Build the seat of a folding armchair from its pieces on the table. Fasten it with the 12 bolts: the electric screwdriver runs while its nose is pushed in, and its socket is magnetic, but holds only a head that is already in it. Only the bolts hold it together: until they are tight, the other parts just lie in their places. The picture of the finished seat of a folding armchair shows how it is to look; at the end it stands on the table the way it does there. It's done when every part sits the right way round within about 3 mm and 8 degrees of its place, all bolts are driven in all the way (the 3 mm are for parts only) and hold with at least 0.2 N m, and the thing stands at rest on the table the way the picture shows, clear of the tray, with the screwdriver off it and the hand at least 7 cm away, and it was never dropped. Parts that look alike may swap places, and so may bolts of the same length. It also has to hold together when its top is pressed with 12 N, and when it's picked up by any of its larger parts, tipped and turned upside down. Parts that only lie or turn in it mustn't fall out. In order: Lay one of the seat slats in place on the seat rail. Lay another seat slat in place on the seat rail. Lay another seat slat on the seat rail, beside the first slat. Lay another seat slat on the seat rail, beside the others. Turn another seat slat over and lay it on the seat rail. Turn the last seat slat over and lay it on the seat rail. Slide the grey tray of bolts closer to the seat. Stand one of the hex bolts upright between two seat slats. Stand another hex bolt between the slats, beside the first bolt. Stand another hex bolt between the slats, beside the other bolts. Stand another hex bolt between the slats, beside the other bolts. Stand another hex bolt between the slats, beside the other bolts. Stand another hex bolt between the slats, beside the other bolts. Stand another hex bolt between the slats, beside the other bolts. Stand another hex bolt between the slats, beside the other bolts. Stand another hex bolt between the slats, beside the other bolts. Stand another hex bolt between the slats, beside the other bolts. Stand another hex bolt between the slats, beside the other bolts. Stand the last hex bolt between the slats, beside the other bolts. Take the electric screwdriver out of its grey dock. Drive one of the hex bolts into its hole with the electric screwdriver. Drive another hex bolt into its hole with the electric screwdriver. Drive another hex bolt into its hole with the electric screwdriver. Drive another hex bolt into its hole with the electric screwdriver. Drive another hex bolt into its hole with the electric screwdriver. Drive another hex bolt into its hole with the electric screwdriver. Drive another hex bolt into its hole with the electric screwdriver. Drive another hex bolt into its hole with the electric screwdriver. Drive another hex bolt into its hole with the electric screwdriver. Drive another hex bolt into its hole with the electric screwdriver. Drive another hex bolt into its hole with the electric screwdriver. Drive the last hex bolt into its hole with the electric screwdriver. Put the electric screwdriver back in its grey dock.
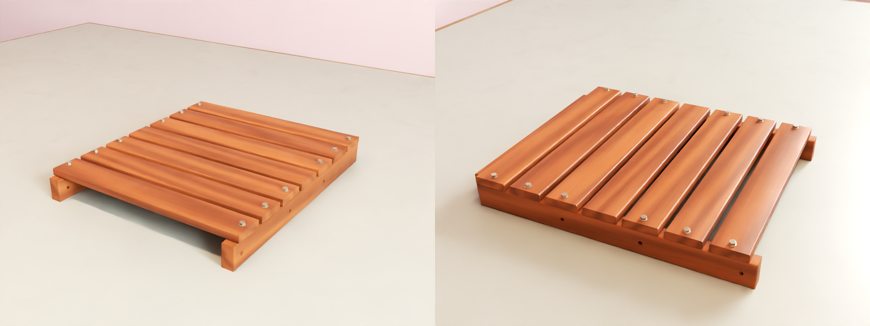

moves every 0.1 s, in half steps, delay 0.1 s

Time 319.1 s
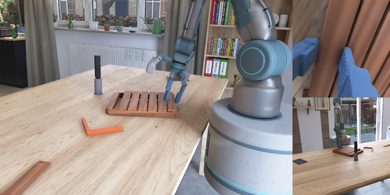C518 R525592518476597501403476504033e562442486

hold
R501498496
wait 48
R501496496
R500494494
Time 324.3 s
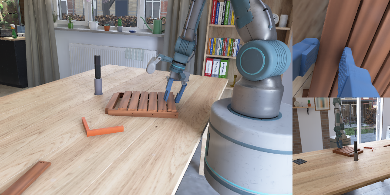C518 R525592518476597501403476504033e562442486

R500496494
R501502496
R501504498
R501504498
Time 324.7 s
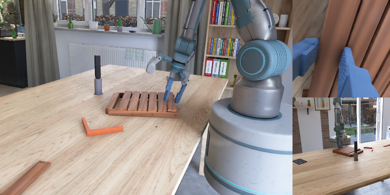C518 R525592517476597501403476504033e562442485

R501498498
hold
hold
hold
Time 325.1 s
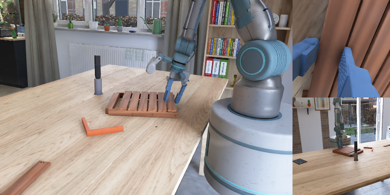C518 R525592517476597501403476504033e562442485

hold
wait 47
R498496499
R498494499
R498496499
